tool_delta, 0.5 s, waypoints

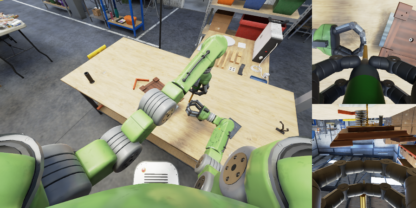R 211 624 399, -82 1 58, -58 0 -82, 0, tips 18 -6 130, 18 6 129, -18 6 130, -18 -7 130. L 218 479 399, 2 100 0, -84 2 54, 9, tips 19 13 129, 18 -12 130, -18 -10 130, -18 12 130. Base. Camera 778, 0 84 54, 100 0 0

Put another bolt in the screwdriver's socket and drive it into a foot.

R500500500t500502499i500495497m500494496r500506497 L502500504500500521491t500487490i500524482m500522482r500477483 B500500500
